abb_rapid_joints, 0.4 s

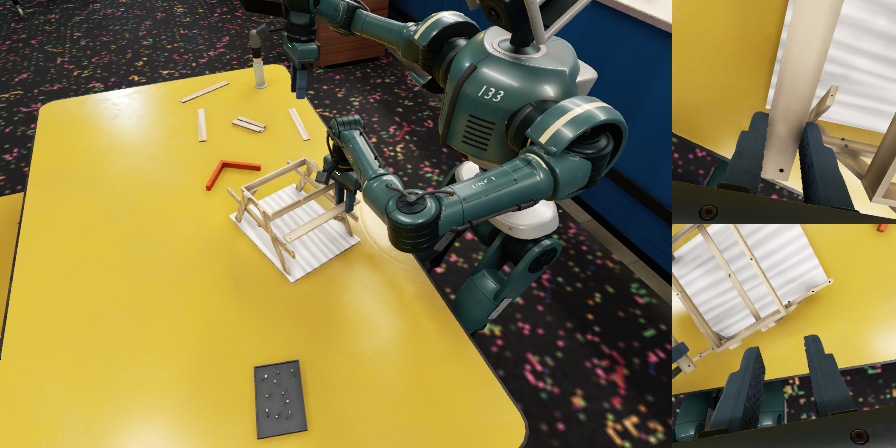R joints 83 70 -56 119 98 -108 50, 385 -304 350, 13 6 -99, 1 -100 -6, 31. L joints 80 2 -92 97 80 -89 113, 350 -82 155, 1 -1 -100, 31 -95 1, 24. Torso joints 411. Base. Camera 664 663 885, -26 -66 -70, -93 36 0
T_ROB_R: MoveAbsJ [83.3,69.6,-55.8,118.8,98.1,-108.1,49.6], vmax, fine, tool0;
T_ROB_R: g_MoveTo 30.5;
T_ROB_L: MoveAbsJ [80.0,2.0,-92.0,97.1,79.6,-88.5,113.3], vmax, fine, tool0;
T_ROB_L: g_MoveTo 23.9;
Set_torso [410.7];
Set_base [0.0,0.0,0.0];

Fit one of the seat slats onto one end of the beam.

T_ROB_L: MoveAbsJ [76.8,1.9,-94.9,95.8,76.1,-85.8,112.9], vmax, fine, tool0;
T_ROB_L: g_MoveTo 0.8;
